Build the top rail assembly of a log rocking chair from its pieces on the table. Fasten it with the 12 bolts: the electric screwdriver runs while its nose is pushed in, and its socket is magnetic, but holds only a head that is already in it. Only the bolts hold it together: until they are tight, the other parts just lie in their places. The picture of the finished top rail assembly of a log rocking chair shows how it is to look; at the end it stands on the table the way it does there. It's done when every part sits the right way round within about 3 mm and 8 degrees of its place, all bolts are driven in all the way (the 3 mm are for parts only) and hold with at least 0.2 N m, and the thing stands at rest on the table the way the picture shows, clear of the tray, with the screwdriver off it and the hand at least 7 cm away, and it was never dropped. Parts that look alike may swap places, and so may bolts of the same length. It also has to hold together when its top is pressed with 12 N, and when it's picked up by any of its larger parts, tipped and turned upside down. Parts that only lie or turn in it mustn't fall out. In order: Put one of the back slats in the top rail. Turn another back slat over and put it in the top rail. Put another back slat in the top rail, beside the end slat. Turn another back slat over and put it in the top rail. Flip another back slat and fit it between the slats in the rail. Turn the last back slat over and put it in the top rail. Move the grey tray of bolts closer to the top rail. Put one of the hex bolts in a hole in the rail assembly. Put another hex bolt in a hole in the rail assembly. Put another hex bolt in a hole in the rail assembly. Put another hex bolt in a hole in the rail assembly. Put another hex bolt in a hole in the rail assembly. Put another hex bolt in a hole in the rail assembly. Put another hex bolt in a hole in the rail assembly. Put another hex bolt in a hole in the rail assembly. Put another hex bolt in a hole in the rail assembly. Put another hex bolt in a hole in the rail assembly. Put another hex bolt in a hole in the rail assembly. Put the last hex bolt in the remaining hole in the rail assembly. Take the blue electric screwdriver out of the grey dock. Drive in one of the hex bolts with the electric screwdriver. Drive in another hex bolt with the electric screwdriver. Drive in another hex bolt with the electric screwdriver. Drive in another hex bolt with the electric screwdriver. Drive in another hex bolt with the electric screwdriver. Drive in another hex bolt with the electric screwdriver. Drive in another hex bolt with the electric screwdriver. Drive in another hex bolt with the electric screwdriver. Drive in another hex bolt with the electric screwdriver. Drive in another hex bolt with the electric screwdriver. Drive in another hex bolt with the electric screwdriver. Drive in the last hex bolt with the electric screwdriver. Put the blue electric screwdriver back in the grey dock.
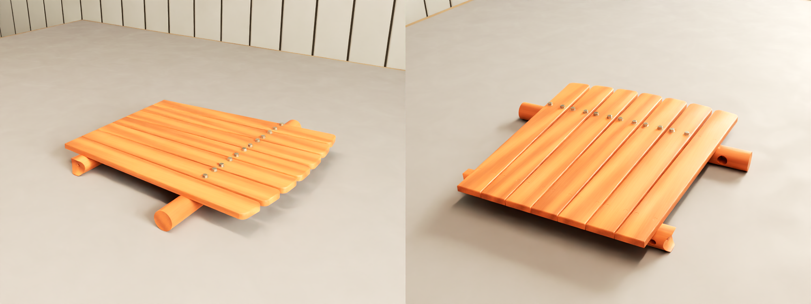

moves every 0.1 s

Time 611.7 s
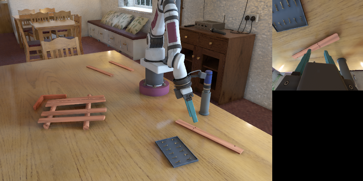C525 R554625458532594489503511599046

R490504514501527490500
R490504512501524491500
R491505511500522492500
R491506512500521492500
R491508513500522492500
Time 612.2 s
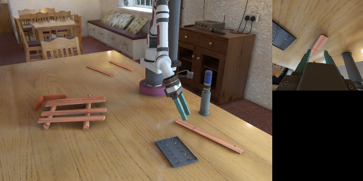C525 R550628465539588473548506588046

R491510512500522492500
R491513511499521492500
R492514508499517494500
R494512504500510497500
R498510501500505499500
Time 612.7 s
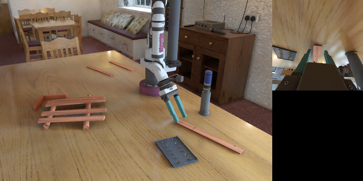C525 R547634470539583460573499568046

R500509500
R500507500
hold
hold
hold
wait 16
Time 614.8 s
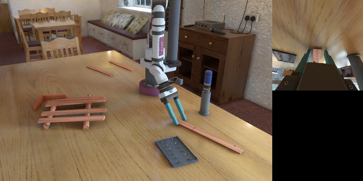C525 R547637470538583459574499567046

R500501500500500500460
R500501500500500500460
R499500500500500500460
R499500499500500500469
hold
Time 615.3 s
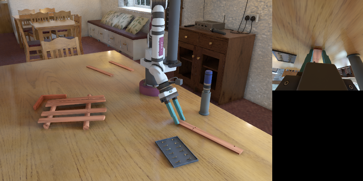C525 R547637470538583459574499567031

hold
hold
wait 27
R500491500
R499476501
R500464501
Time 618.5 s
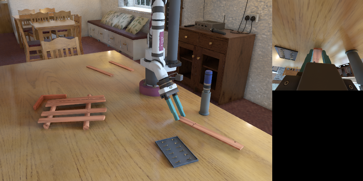C525 R547631470538583459575499567031

R501460500499499498500
R502456498495496495500
R502450495491492492500
R501447493490487491500
R498448491491483493500
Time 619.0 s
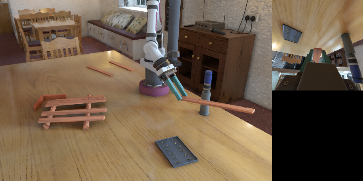C525 R546605469552573456564501577031

R496453490493479497500
R494458489495477502500
R492465488498476508500
R490472487500476513500
R488477485501478517500
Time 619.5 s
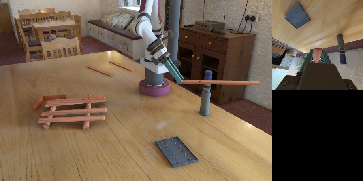C525 R541586462557579477525510596030

R485479484502480520500
R484479483502483524500
R483478482502486528500
R481476480501489532500
R478474479501494534500
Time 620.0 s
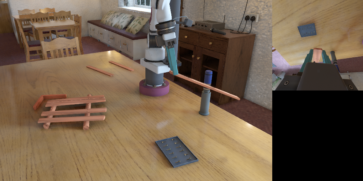C525 R531572452514599492493509599030

R475473480499499536500
R473472482497503536500
R471472486496507536500
R468473491494511535500
R465477500495512535500
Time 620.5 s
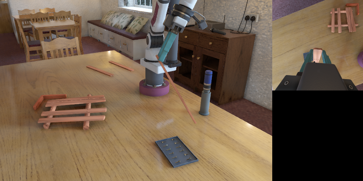C525 R517557445450586489499512599031

R465484512498511536500
R466490521501509537500
R468496526504506537500
R472504526507503536500
R478513523510499535500
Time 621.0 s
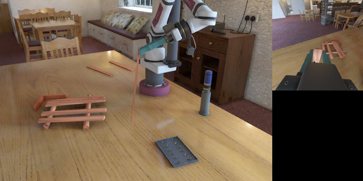C525 R503555455407536498502510600030

R487521516510497528500
R495527509507498516500
R500530504504499507500
R503530501
R508531501501500498500
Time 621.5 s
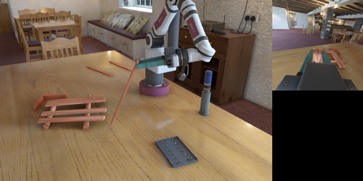C525 R502570458401515497497501600030

R516531501500500494500
R528531502500500489500
R540530501501500483500
R544534501501500478500
R544537502501500476500
